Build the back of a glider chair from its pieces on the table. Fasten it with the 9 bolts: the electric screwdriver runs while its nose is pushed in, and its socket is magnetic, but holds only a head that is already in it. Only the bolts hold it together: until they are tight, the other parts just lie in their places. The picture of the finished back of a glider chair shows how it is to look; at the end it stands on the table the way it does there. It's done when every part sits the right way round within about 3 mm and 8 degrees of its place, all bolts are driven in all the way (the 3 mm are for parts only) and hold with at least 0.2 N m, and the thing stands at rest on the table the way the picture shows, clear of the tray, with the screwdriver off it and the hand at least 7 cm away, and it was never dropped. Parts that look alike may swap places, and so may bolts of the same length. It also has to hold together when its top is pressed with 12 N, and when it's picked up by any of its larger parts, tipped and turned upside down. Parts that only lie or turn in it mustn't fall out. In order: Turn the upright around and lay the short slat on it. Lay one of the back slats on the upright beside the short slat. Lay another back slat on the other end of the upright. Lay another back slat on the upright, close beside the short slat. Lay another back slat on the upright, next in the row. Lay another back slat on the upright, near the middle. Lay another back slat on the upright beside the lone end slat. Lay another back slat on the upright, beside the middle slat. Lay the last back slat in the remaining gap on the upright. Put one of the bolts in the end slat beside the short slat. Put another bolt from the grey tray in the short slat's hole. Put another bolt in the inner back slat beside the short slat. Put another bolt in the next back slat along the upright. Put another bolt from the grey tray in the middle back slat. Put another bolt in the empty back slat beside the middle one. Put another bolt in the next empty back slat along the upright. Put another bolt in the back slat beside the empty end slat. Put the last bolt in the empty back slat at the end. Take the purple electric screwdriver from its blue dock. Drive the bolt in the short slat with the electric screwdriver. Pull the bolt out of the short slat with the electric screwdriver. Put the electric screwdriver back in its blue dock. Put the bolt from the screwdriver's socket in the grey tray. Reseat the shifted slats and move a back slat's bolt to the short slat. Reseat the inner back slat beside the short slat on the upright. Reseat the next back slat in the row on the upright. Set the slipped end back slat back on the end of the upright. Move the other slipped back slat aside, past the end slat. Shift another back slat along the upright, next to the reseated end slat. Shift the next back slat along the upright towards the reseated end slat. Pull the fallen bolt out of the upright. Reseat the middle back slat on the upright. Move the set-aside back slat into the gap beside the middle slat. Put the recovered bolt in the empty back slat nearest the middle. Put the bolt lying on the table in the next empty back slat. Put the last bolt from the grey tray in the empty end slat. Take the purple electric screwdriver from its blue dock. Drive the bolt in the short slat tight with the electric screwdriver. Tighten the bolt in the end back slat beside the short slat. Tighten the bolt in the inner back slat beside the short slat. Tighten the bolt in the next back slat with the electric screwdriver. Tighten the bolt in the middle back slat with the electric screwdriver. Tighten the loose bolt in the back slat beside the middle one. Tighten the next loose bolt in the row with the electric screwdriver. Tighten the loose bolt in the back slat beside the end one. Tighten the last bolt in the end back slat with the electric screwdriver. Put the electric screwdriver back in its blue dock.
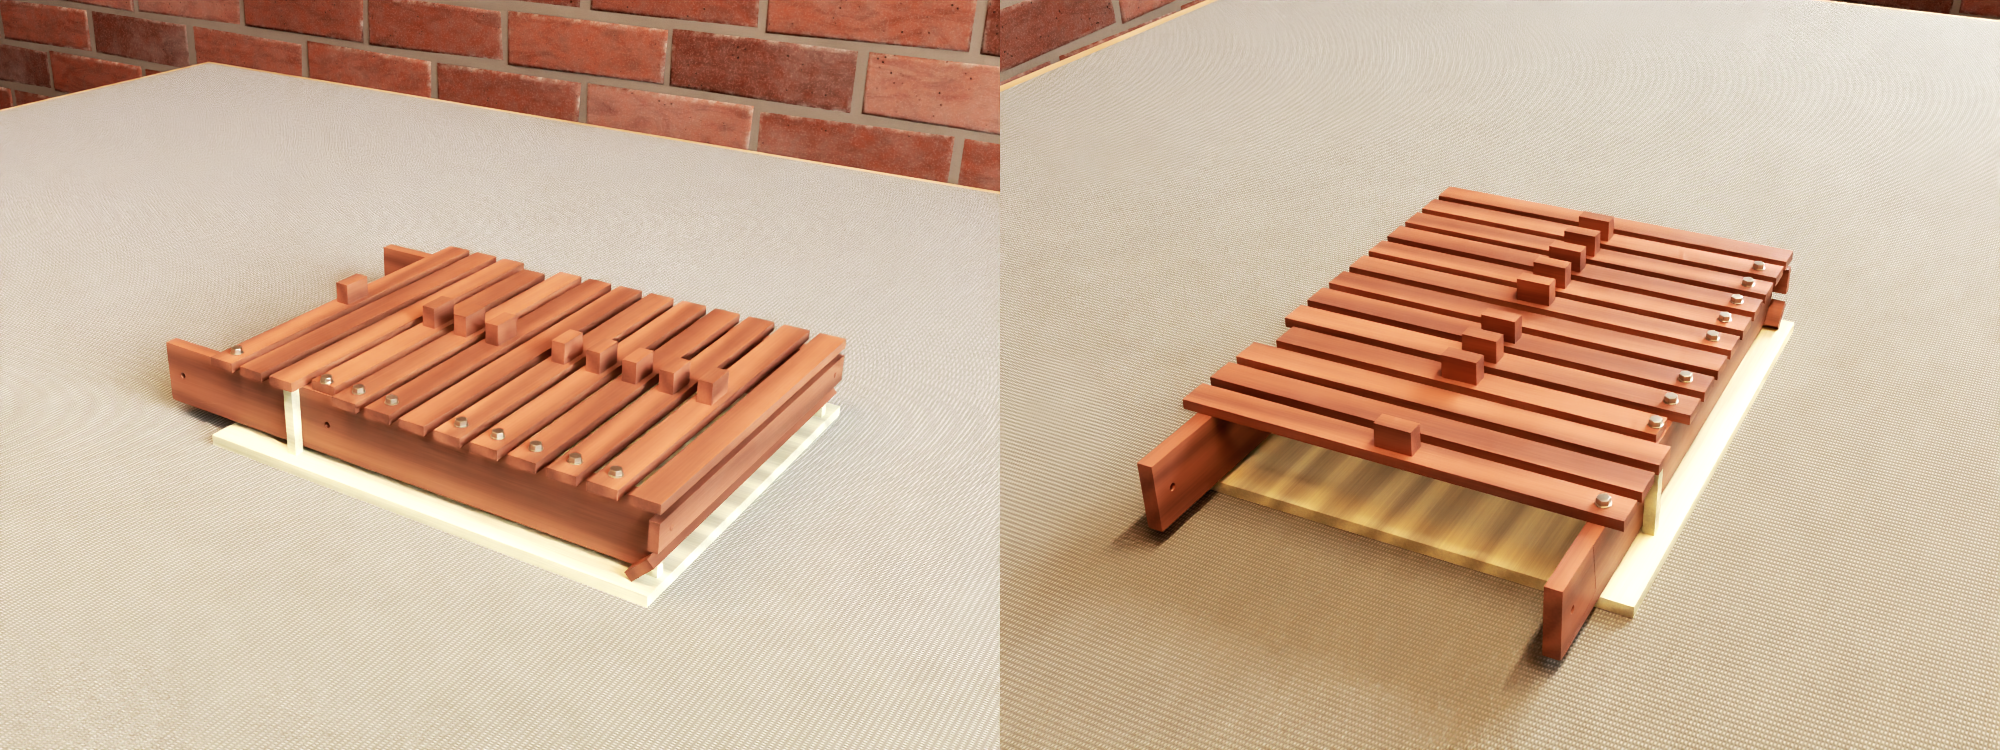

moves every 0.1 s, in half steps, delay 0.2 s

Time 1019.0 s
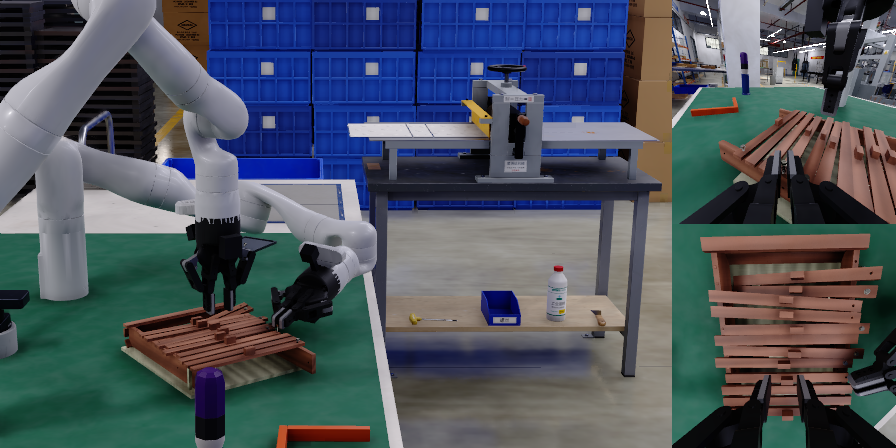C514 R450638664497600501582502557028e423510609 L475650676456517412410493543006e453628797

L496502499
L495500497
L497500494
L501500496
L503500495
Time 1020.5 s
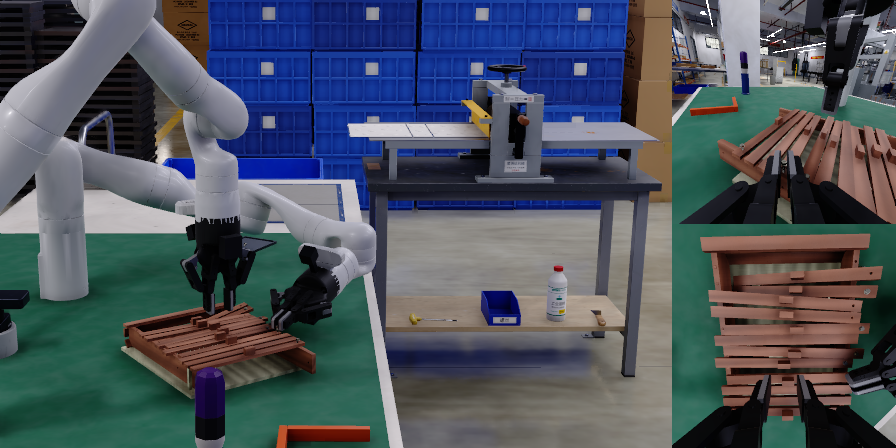C514 R450638664497600501582502557028e423510609 L475651676457517412410493543006e453628797

hold
hold
hold
hold
hold
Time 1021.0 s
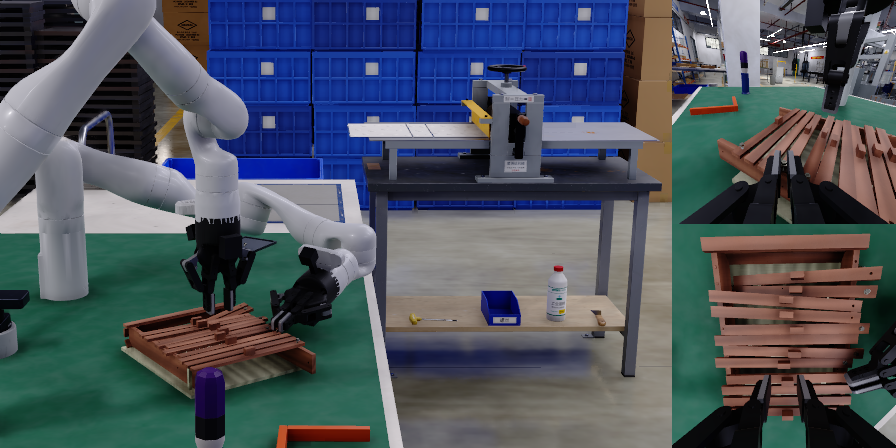C514 R450638664497600501582502557028e423510609 L475651676456517412410493543006e453628797

hold
hold
hold
hold
hold
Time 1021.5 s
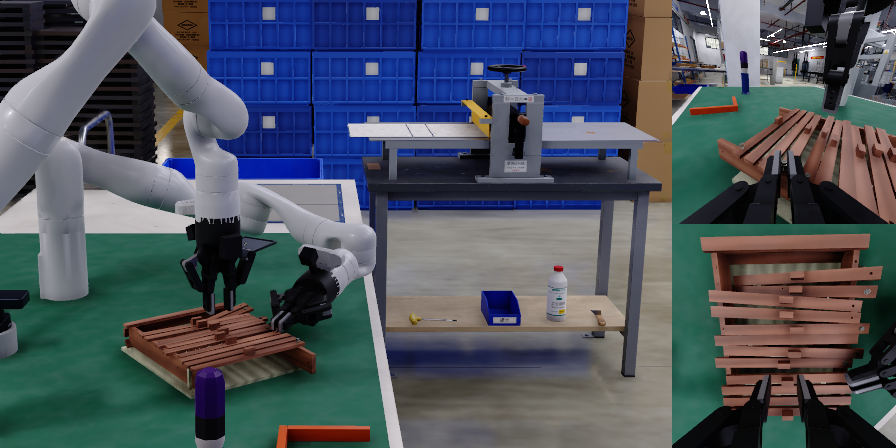C514 R450638664497600501582502557028e423510609 L475651676457517412410493543006e453628797

hold
hold
hold
hold
hold
hold
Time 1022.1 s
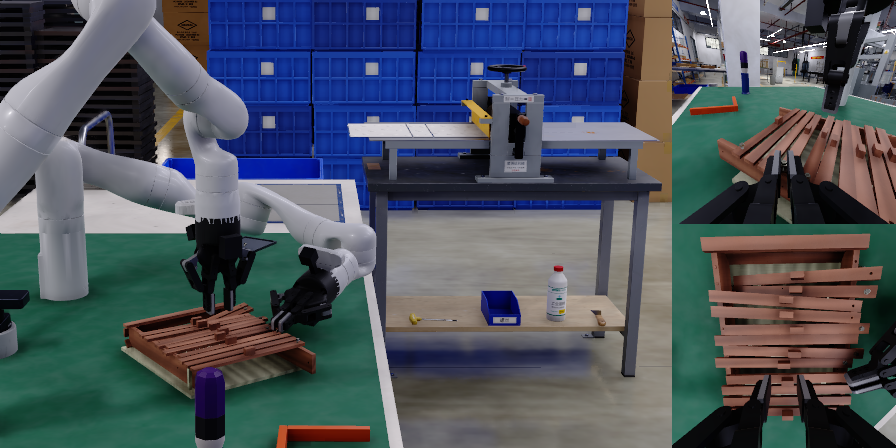C514 R450638664497600501582502557028e423510609 L475651676457517412410493543006e453628797

hold
hold
hold
hold
hold
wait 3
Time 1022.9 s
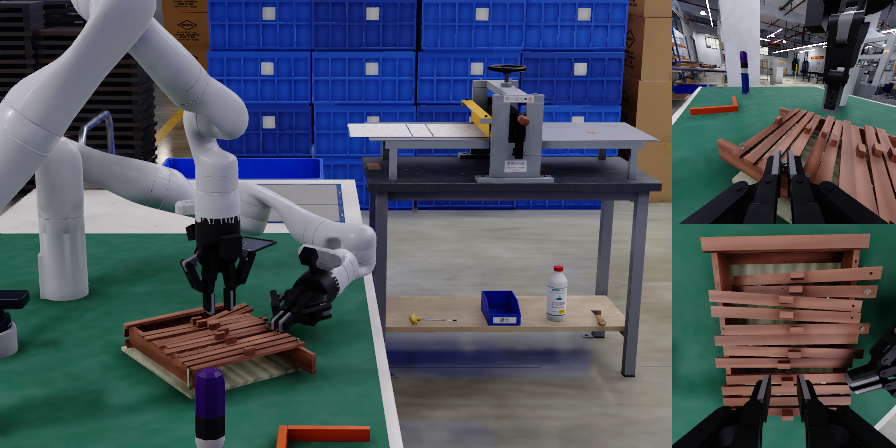C514 R450638664497600501582502557028e423510609 L475651676457517412410493543006e453628797

hold
hold
hold
hold
hold
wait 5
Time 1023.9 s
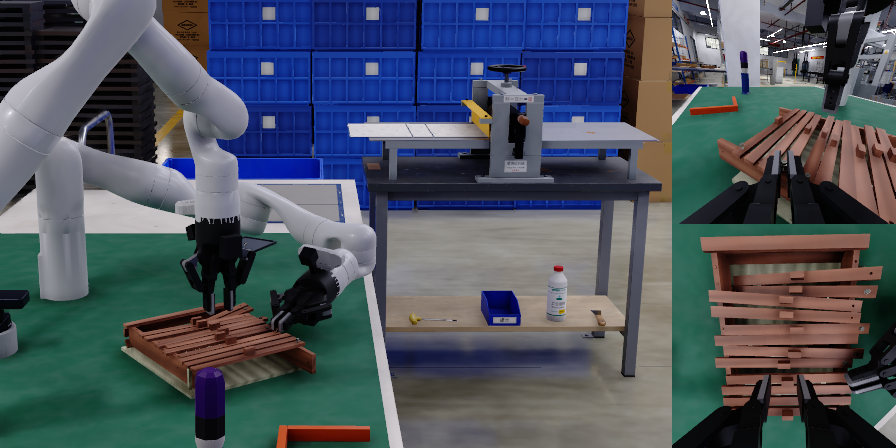C514 R450638664497600501582502557028e423510609 L475651676457517412410493543006e453628797

hold
hold
hold
hold
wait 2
L500500500500500500514
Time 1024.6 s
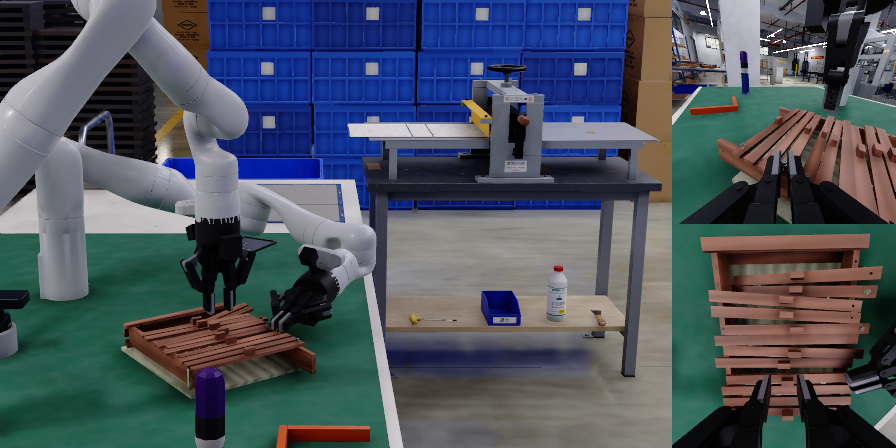C514 R450638664497600501582502557028e423510609 L475651676457517412410493543006e453628797

L500500500500500500505
hold
hold
hold
L505492509
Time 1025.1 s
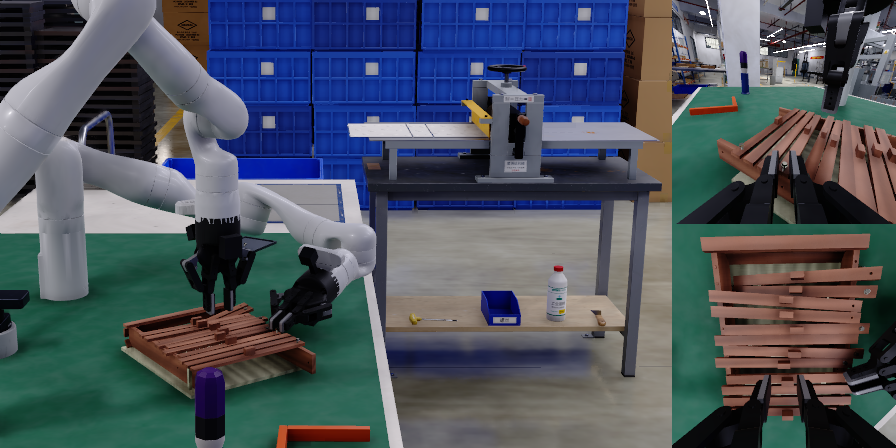C514 R450638664497600501582502557028e423510609 L475651676456517412410493543012e453628797

L511480521
L502464532500506486500
L481454535500518468500
L462452534500528454500
L452460533501532447500
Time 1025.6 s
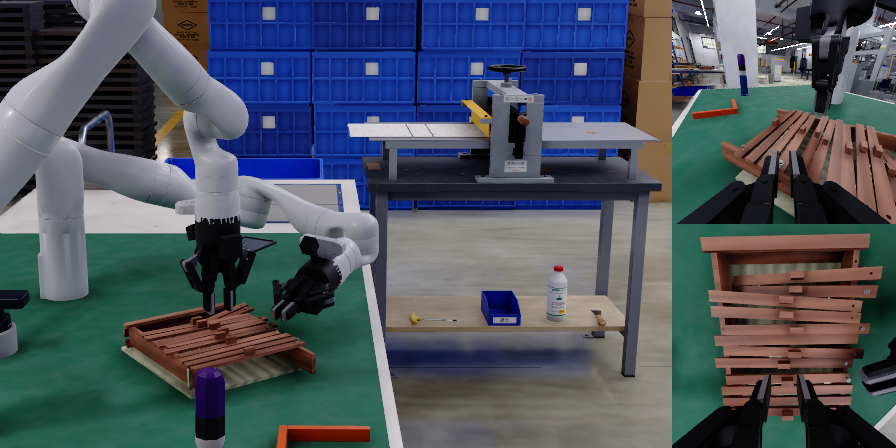C514 R450638664497600501582502557028e423510609 L475646681455520413411499546011e453625799

L452468533502536445500
L459472536502538445500
L465478539503538447500e506436503
L472486542503538447500
L476490546503540449500
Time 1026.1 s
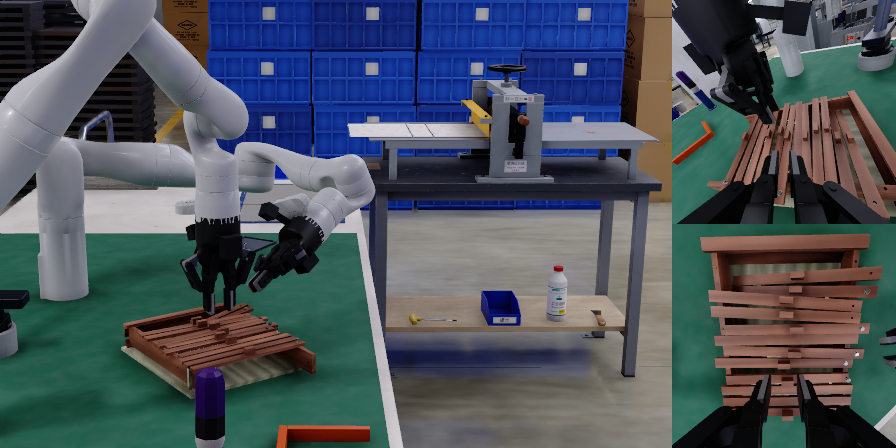C514 R450638664497600501582502557028e423511609 L464637690446546429439537570011e455606804

L479492549505544449500
L485496551507544451500
L489496552508544453500
L494500555510544454500e494450503
L498502557510546454500
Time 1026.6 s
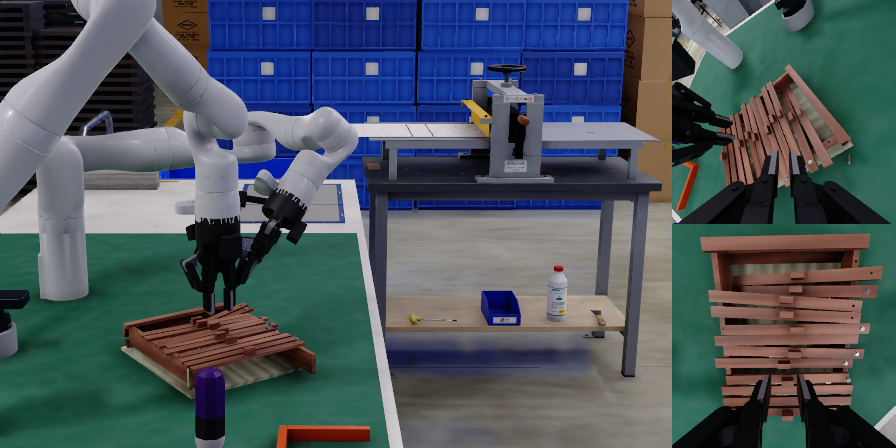C514 R450638664497600501582502557028e423510609 L459634703452573451491551585011e455590805

L504504558512546454500
L511502561514546456500
L514502561516548457500e490454503
L516500560519548459500
L522500558521546461500
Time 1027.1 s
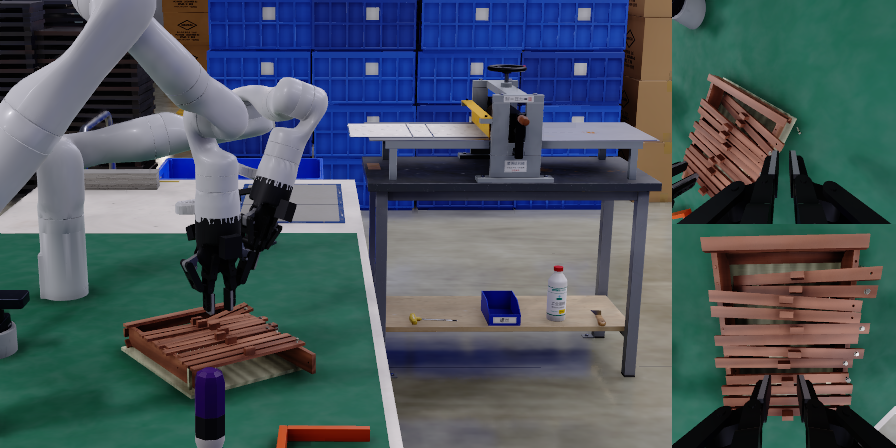C514 R450638664497600501582502557028e423510609 L460635718472593476547535581011e453576807

L526502555521544463500e490464501
L520510540517534473500
L511518523510518486500
L503518508505508493500
L500512502
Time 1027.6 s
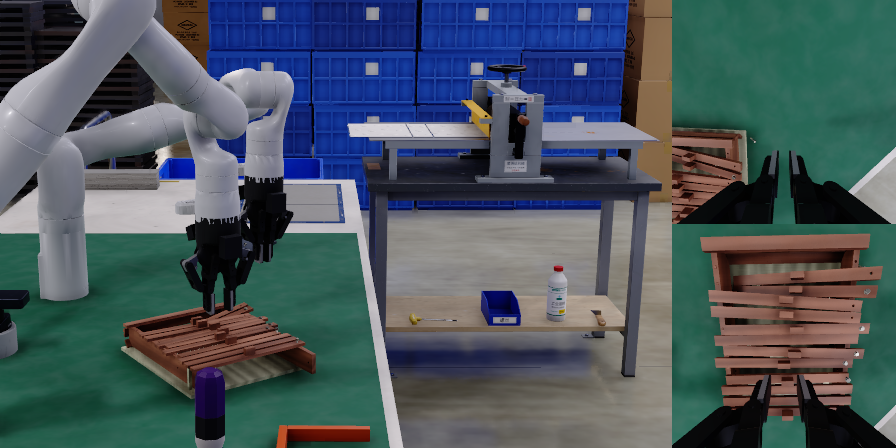C514 R450638664497600501582502557028e423510609 L465635731496600497579505561011e450568809

L500504500
hold
hold
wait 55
R500508500
R500520498
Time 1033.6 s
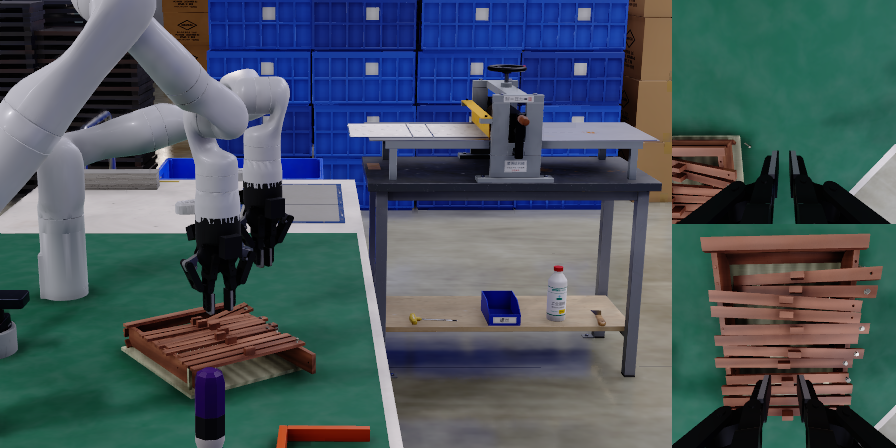C514 R450638664497600501582502557028e423510609 L465638732499600499581502558011e450568809

R500534498
R502536500
R500536500
R498532498
R498524498
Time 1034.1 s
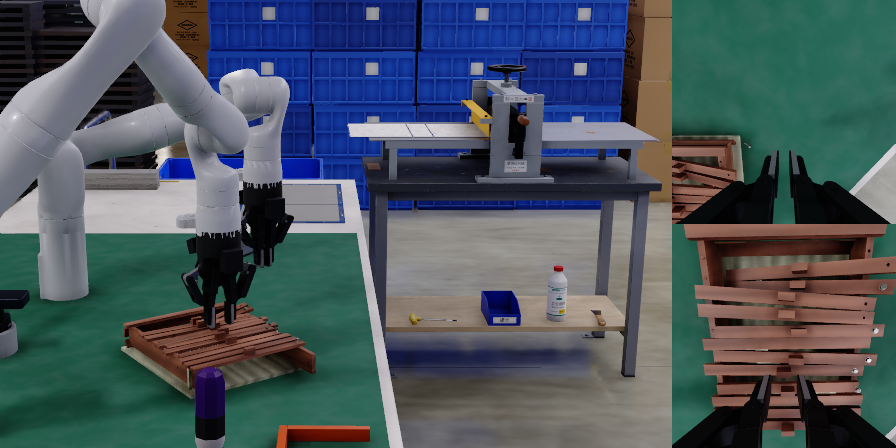C514 R451645664497600501582502557028e426513611 L465638732499600499581502558011e450568809

R500514500
R500506500
R500502500
hold
hold
